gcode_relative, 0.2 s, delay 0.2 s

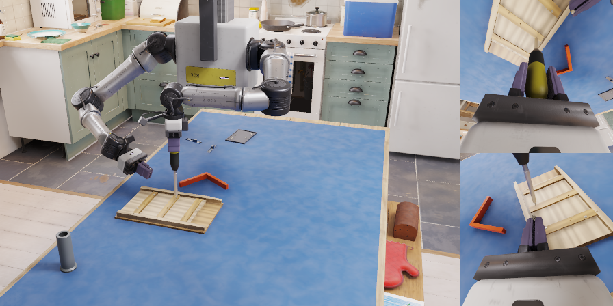R 483 -101 94, 25 90 -35, 96 -27 -1, 2. L 507 17 223, 1 -2 -100, -92 -38 0, 32. Base. Camera 1904 647 877, -87 -27 -41, -30 95 0

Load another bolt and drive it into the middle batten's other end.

T1 G91 G1 X0.0 Y0.0 Z0.0 A0.0 B0.0 C0.0 S0.0
T2 G91 G1 X0.1 Y0.0 Z-2.7 A0.0 B0.0 C0.0 S0.0
